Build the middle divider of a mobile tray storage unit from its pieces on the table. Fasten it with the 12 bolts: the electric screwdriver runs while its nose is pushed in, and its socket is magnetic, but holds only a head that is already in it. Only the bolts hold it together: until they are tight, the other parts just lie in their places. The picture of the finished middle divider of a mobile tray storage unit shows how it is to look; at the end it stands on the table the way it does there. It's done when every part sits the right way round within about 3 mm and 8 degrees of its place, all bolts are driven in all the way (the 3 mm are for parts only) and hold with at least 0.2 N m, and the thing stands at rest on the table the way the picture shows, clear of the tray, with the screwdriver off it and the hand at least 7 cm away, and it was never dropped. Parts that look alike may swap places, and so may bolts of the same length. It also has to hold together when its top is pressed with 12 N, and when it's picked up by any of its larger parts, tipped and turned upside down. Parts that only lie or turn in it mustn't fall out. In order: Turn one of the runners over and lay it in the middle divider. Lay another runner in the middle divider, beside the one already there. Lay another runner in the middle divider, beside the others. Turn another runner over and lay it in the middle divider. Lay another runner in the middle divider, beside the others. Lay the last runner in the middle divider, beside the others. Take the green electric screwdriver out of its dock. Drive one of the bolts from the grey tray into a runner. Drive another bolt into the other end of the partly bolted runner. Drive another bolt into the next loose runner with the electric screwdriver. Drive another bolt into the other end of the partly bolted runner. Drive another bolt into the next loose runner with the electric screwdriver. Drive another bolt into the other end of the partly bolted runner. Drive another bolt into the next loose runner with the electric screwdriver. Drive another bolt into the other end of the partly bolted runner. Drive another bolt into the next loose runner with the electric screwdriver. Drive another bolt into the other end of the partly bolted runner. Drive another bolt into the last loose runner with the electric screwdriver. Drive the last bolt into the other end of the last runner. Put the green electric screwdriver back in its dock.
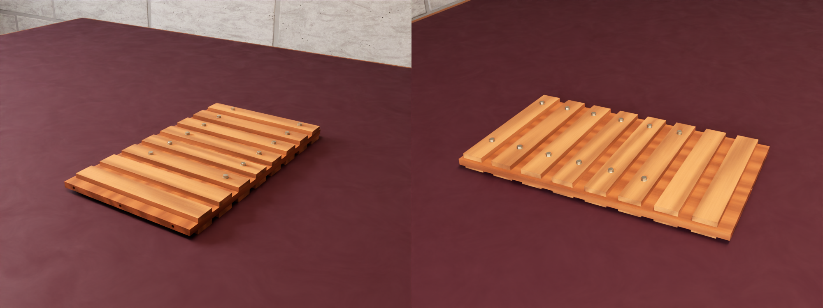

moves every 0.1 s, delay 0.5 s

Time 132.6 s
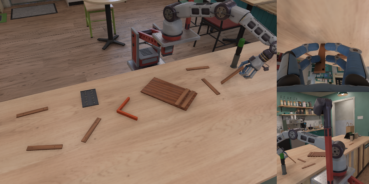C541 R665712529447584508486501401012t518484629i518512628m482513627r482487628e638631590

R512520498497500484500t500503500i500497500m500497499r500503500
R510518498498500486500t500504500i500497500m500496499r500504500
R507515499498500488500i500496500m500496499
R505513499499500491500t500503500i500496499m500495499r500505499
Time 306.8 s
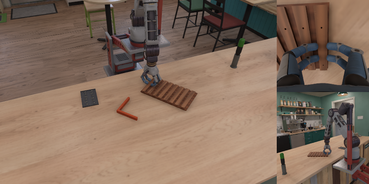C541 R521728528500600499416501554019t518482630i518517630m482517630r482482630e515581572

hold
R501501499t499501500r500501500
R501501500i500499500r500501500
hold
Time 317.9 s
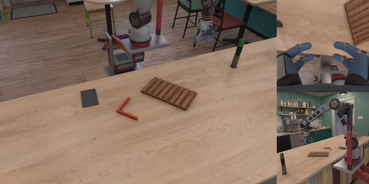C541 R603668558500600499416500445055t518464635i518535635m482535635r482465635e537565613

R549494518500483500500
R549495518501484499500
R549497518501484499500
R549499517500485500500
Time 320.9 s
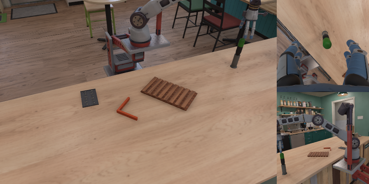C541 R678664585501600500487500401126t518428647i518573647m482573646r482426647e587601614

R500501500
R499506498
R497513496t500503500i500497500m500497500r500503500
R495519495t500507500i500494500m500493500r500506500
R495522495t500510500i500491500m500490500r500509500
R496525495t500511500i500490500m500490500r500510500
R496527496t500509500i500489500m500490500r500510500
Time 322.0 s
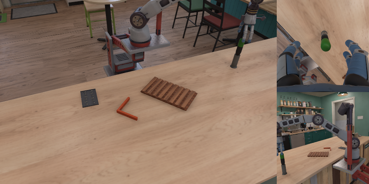C541 R676672584501600500487500401119t519433647i518568647m482567647r482432647e586600613

R500523499t500507500i500488500m500488500r500511500
R500518499t500508500i500495500m500495500r500510500
R500514500t500508500i500495500m500495500r500505500
R500510500t500509500i500497500m500497500r500503500
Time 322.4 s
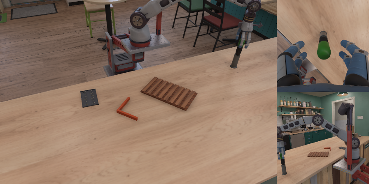C541 R675683582501600500486500401095t519443647i518554647m482554647r482445647e587601612

R500506500t500499500i500496500m500496500r500503500
R500503500t500508500i500483498m500483498r500517498
Rt500518497i500471493m500471493r500529493
Rt500503500i500503500m500503500r500496500
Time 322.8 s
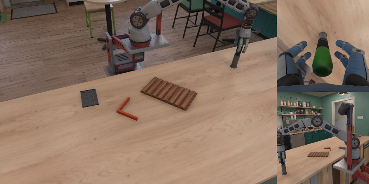C541 R675693581501600500486500401075t519451647i518542647m482542647r482458647e588604611

Rt500497500r500487502
Ri500518503r500482503
hold
hold
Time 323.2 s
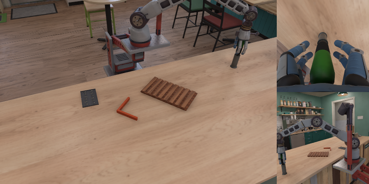C541 R675696581501600500486500401064t519457647i518536647m482536646r482464647e589605611

hold
hold
hold
R501501500
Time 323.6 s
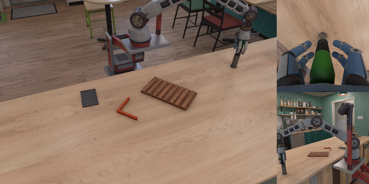C541 R675696581501600500486500401059t518462646i518537646m482536646r482463647e589605611

R502501500501500501500
R501502501
R500502500
R500502500
R500502500
R500502500
R500502500
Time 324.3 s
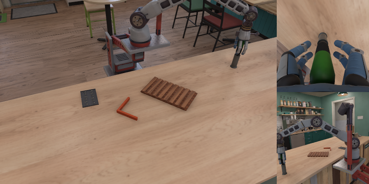C541 R675696581500600500486500401061t518461646i518539646m482539646r482461647e590605610

R500503500
hold
R500503500
R499503500
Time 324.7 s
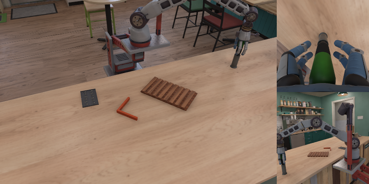C541 R675697582500600501486501401061t518461646i518539646m482539646r482461647e590606610

R500500500
R500500500
hold
hold
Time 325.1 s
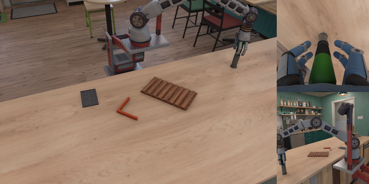C541 R675698582500600501486501401061t518461646i518539646m482539646r482461647e590606610

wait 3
Rt500501500i500499500m500499500r500501500
Rt500504500i500496500m500496500r500504500
Rt500505500i500495500m500495500r500505500
Rt500505500i500495500m500495500r500505500
Rt500505500i500495500m500495500r500505500
Rt500505500i500495500m500495500r500505500
Rt500505500i500495500m500495500r500505500
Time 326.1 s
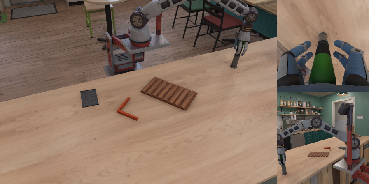C541 R675698582500600501486501401061t518461646i518538646m482539646r482461647e590606610

Rt500505500i500495500m500495500r500505500
Rt500505500i500495500m500495500r500505500
Rt500505500i500495500m500495500r500505500
Rt500505500i500495500m500495500r500505500
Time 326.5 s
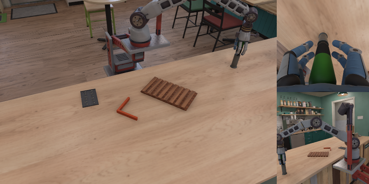C541 R675698582500600501486501401049t518468646i518533647m482533646r482467647e590606610

Rt500505500i500495500m500496500r500505500
Rt500505500i500495500m500496500r500505500
Rt500505500i500495500m500496500r500505500
Rt500505500i500495500m500496500r500505500
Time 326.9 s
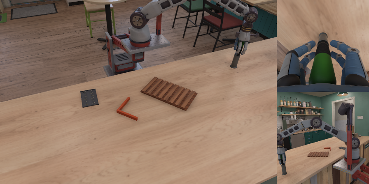C541 R675698582500600501486501401037t518474646i518527647m482527646r482473647e590606610

Rt500505500i500495500m500496500r500505500
Rt500505500i500495500m500496500r500505500
Rt500499500i500495500m500496500r500505500
Rt500499500i500500499m500496500r500505500
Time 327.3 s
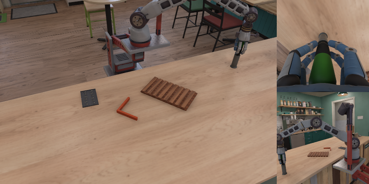C541 R675698582500600501486501401025t518480646i518521647m482522646r482479647e590606610

Ri500501499m500499500r500500499
Rt500508498i500491497m500494498r500508497
Rt500514494i500481493m500485493r500517492
Rt500519492i500473489m500476489r500526488
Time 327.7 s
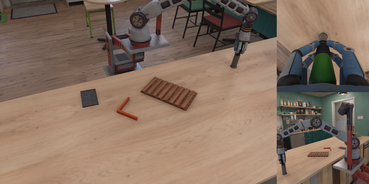C541 R675698582500600501487501401017t519484647i518517647m482518646r482484647e590606610

hold
Ri500476489m500479490r500523489
R500495500
R500489500
R500481500m500479490
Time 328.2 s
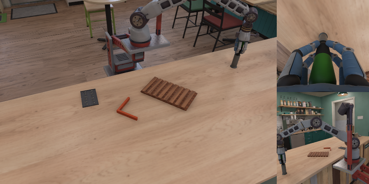C541 R675698582500600501486501401013t519486646i518515646m482515646r482487646e590606610

R500474500
R500468500
R501464500
R501463500
R501463501
